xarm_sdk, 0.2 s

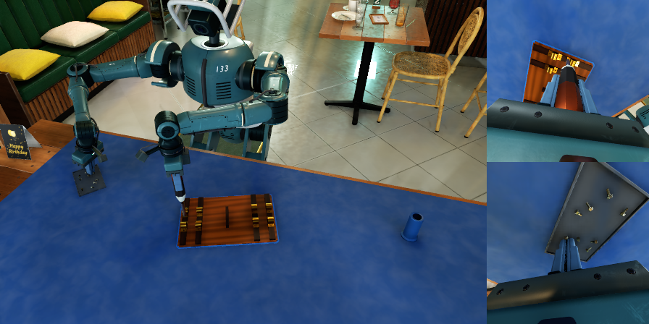R 424 -384 777, -2 -26 -97, 100 -9 0, 2. L 524 62 925, 0 0 -100, -88 -48 0, 30. Base. Camera 1201 518 1663, -72 -26 -64, -32 95 -3
right.set_servo_cartesian([423.9, -384.0, 777.2, 179.9, 15.0, 84.7])
right.set_gripper_position(12)
left.set_servo_cartesian([524.3, 61.6, 925.1, -179.9, -0.1, -61.1])
left.set_gripper_position(235)
base.move(0.0, 0.0, 0.0)

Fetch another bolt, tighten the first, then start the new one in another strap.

right.set_gripper_position(1)
left.set_servo_cartesian([524.1, 61.9, 926.1, -179.9, -0.1, -61.1])
left.set_gripper_position(0)
base.move(0.1, 0.0, 0.0)
